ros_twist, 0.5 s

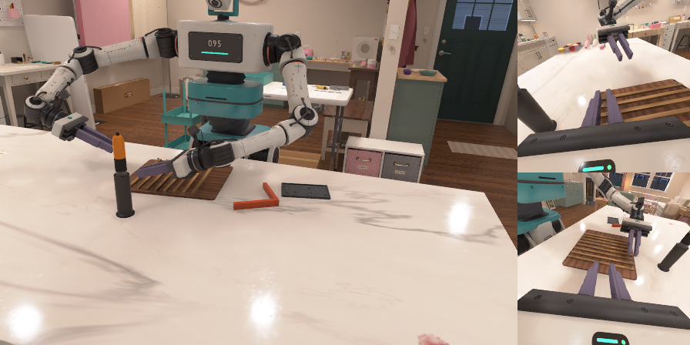R 450 -231 97, -22 87 -44, 97 24 0, 25. L 522 -73 60, 8 -95 -32, -100 -9 0, 13. Base. Camera 1453 561 495, -89 -26 -37, -30 95 4

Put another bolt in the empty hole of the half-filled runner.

right_twist: {linear: {x: 0.000, y: 0.000, z: 0.000}, angular: {x: 0.00, y: 0.00, z: 0.00}}
right_gripper: {position: 0.025}
left_twist: {linear: {x: -0.078, y: 0.212, z: 0.001}, angular: {x: 0.47, y: -0.36, z: -0.54}}
left_gripper: {position: 0.013}
cmd_vel: {linear: {x: 0.000, y: 0.000}, angular: {z: 0.000}}
